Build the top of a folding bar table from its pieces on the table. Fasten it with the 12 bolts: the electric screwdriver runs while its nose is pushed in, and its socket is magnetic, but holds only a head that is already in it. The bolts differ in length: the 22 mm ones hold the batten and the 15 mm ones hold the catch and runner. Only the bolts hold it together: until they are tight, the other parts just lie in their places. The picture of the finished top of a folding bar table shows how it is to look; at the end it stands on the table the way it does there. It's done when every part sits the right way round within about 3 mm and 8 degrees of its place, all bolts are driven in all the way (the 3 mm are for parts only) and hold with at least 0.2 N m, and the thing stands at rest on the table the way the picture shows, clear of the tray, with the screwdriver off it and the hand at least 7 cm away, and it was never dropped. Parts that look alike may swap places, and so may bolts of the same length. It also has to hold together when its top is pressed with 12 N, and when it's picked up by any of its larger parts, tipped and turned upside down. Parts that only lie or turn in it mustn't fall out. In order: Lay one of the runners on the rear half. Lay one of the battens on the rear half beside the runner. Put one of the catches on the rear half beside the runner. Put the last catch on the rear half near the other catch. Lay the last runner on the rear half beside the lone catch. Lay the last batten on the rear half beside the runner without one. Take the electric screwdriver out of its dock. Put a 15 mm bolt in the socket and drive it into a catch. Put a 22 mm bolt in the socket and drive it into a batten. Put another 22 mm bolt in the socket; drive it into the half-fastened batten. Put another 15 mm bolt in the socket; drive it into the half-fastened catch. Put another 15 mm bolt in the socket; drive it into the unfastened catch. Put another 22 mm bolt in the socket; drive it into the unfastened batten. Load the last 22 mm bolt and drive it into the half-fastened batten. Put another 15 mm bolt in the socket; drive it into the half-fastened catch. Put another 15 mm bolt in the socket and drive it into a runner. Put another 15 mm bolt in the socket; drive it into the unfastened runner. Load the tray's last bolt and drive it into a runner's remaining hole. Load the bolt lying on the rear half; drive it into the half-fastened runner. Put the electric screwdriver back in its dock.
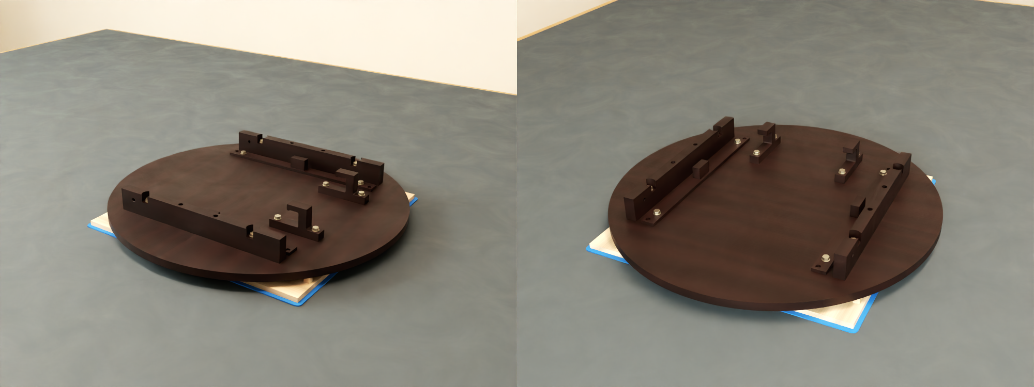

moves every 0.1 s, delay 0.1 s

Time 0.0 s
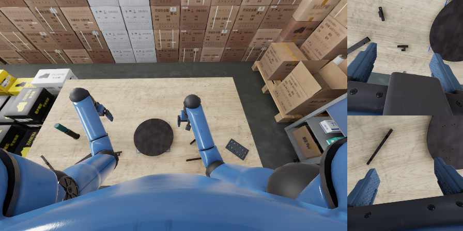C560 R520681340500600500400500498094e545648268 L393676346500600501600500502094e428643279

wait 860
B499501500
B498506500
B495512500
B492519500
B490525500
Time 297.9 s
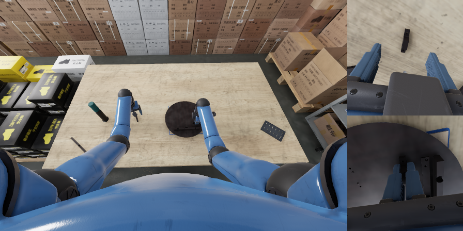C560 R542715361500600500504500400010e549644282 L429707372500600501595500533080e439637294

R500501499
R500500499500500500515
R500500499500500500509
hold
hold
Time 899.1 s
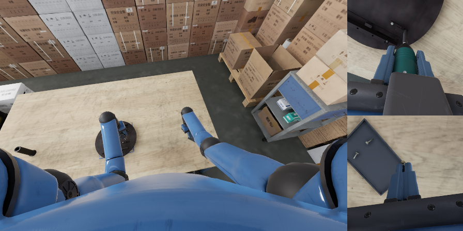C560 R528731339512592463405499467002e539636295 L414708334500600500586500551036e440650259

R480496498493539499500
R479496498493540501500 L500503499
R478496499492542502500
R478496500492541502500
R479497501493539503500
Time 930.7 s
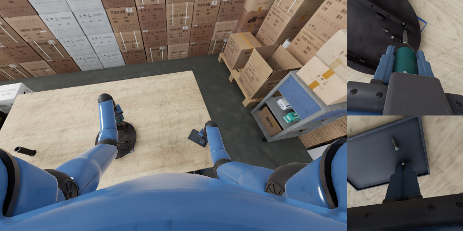C560 R553745332491599489580500440005e554648269 L403708364500600500586500551036e429638290

R500502500506500496500
R500502500504500497500
hold
hold
R499501500499500500495
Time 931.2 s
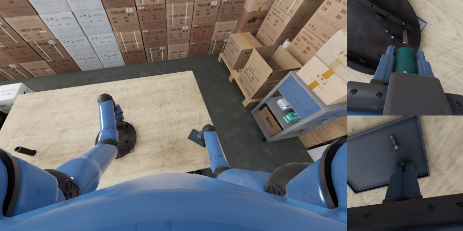C560 R553745333499600499580500440005e553649262 L403708364500600500586500551036e429638290

hold
hold
R500501500500500501500 L500504499
hold
hold
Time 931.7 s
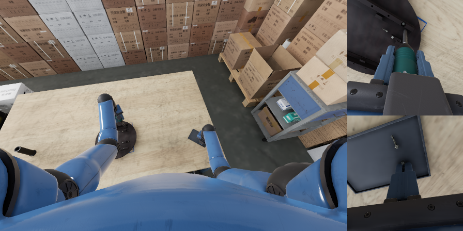C560 R553745332499600499580500440002e553649262 L403708364500600500586500551036e429638290

hold
hold
hold
hold
hold
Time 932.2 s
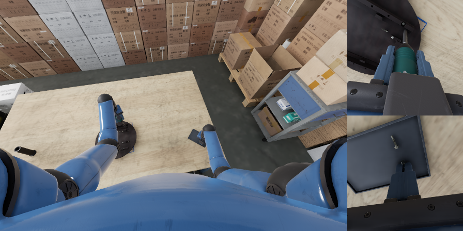C560 R553745332498600499580501440002e553649262 L403708364500600500586500551036e429638290

hold
hold
hold
hold
hold
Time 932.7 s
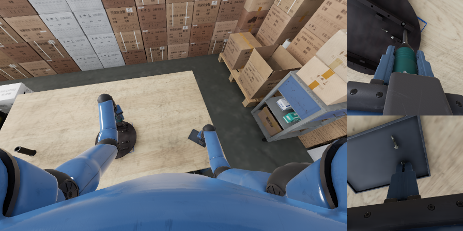C560 R553745332499600499580501440002e553649262 L403709364501600500586499551036e429638290

hold
hold
hold
hold
hold
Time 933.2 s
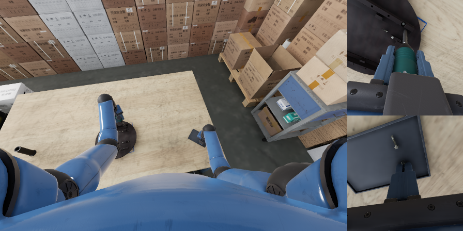C560 R553745332499600499580501440002e553649262 L403709364501600500586499551036e429638290

hold
hold
R500499500
R500497499
R500491500
R499484500500501500500
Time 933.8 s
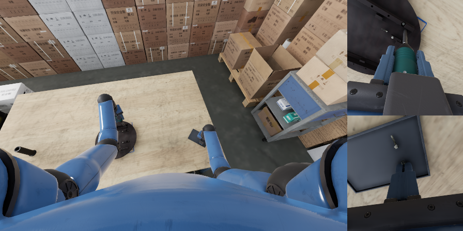C560 R553745332498600499580501440002e553649262 L403709364500600500586500551036e429638290

R498481501501505499500 L500504499
R496482501501511498500
R492486503502520497500
R488491504503529496500
R487495504503534494500
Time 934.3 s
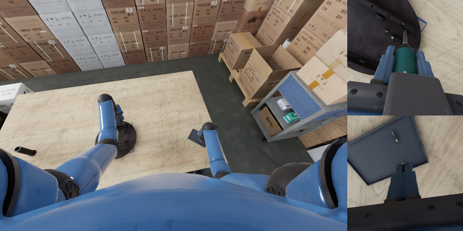C560 R551736333501600501568500427002e552650257 L403709364500600500586500551036e429638290

R486496503503537494500
R486497503503539493500
R485497503501541492500 L501504499
R485497502500541493500
R485497501499539493500
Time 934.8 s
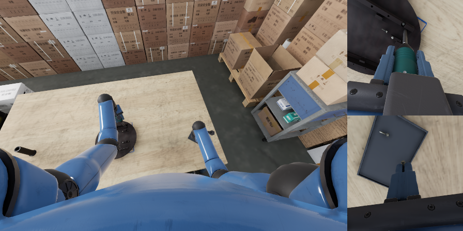C560 R544734334516599500503499400002e550650261 L403709364500600500586500551036e429638290

R484497501498539493500
R483496502496541493500 L500504499
R483496501495541494500
R483496500495539495500
R482497499494539496500
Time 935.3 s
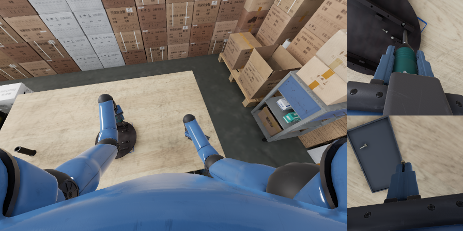C560 R534732335521595477428499430002e543644279 L403709364500600500586500551036e429638290

R481497500493541496500
R480496501492541497500 L500504499
R480496501493539499500
R480496502493539500500
R478496502492541501500
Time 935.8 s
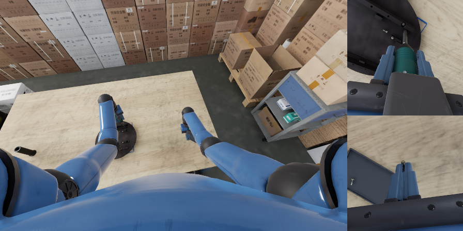C560 R524730335503590457400499491002e540638292 L403709364500600500586500551036e429638290

R478496503492541502500
R479497504493539503500 L500504499
R478497506494539504500
R477497506494541505500
R478497507495541506500 L501503498
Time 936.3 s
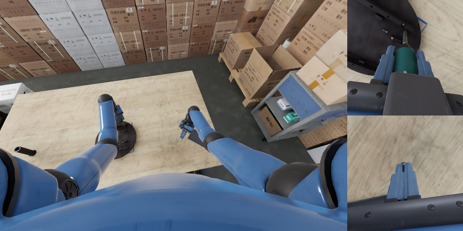C560 R511728337461582458427500569002e545638293 L403709364500600500586500552036e429637290

R480496508497539507500
R481496508498536507500
R483497507498533506500
R488498506499526505500 L500504499
R492499504500517503500
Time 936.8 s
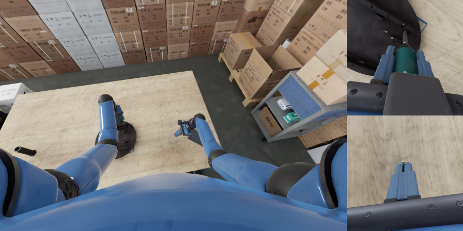C560 R502726341435575488482500598002e549645278 L403709364500600500586500552036e429638290

R496499502500508502500
hold
hold
R500501500500500500500
hold
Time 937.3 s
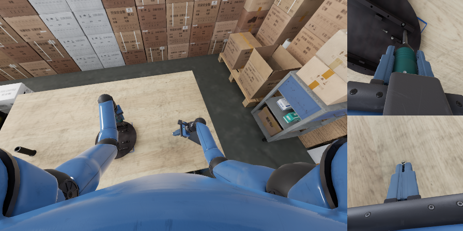C560 R500726342431572498498500600002e549647272 L403709364500600500586500552036e429638290

hold
hold
hold
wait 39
L501503499
L501501499
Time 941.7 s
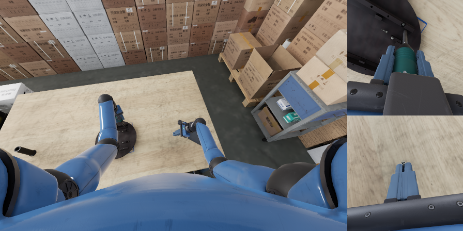C560 R500726342431572498498500600002e549647272 L403709364500600500586500551036e429638290

L500498499
L500492499
L502485498
L508478497499500498500
R500499499 L517478495500500496500
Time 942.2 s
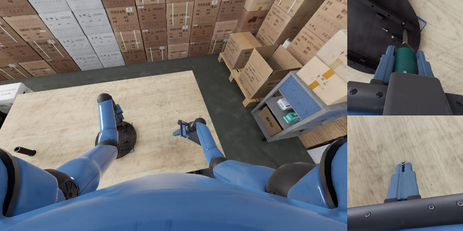C560 R500726341431572498498500600002e550647271 L403706363501600500586500551036e430638288

L528482491500500492500
L538487487500500489500
L546491486500500487500
L552493484500500486500
L554493483500500485500
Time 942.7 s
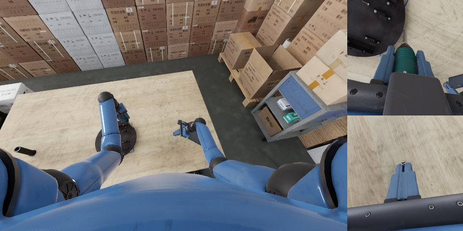C560 R500726342431572498498500600002e550647272 L423697357519598500584484551036e435643280

L554493483500500485500
L553493483500500485500
L552493483500500485500
L550493484500500485500
L548494486500500486500
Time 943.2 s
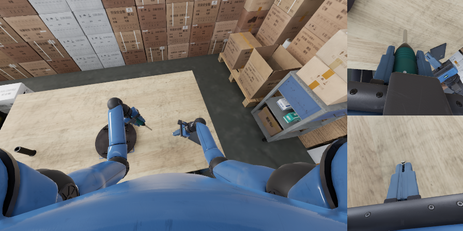C560 R500726342431572498498500600002e549647272 L452694348545589500577462551036e441647269

L544494487501500487500
L538494488501499489500
L527496491500499492500
L517497495500500495500
L507498498500500497500
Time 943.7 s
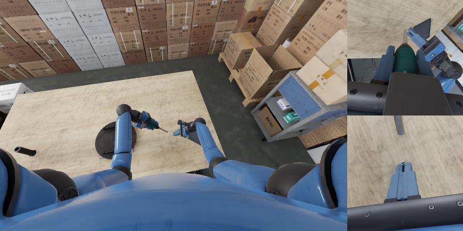C560 R500726342431572498498500600002e549647272 L471692342561579501568448551036e443649262

hold
L500499500
L500499500
hold
hold
hold
